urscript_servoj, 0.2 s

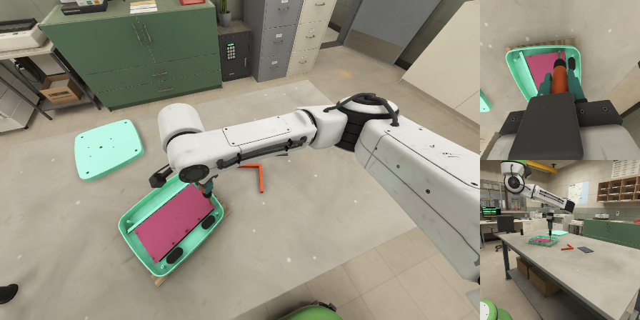R joints 28 71 -96 120 71 -94 152, 742 200 956, -1 1 -100, -86 -51 0, 30. Torso joints 487. Base. Head -20 56. Camera 509 171 1396, 52 -19 -83, -34 -94 0
servoj([0.4961, 1.2459, -1.6712, 2.1006, 1.2473, -1.6431, 2.6504])
rq_move(173)
set_torso([0.487])
set_base([0.000, 0.000, 0.0000])
set_head([-0.3465, 0.9788])

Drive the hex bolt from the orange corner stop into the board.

servoj([0.4975, 1.2412, -1.6772, 2.0951, 1.2414, -1.6371, 2.6451])
rq_move(254)
